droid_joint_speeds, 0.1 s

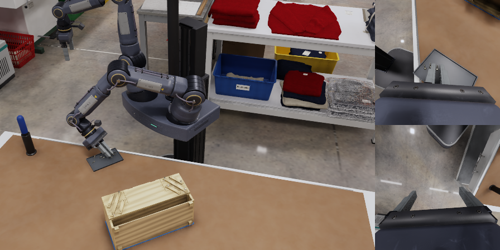R joints 81 -11 28 102 -7 72 -7, 235 -489 311, 0 0 -100, 71 71 0, 110. L joints -44 84 -11 66 -25 85 -19, 411 -8 24, -20 68 -71, 96 27 -1, 10. Torso joints 506. Base. Camera 1134 1082 1186, -60 -51 -62, -66 75 2

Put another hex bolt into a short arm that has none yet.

[0.00, 0.00, 0.00, 0.00, 0.00, 0.00, 0.00, 0.00, 0.01, 0.03, 0.00, 0.02, -0.01, -0.05, 0.01, 0.91, 0.000, 0.000, 0.000, 0.00]
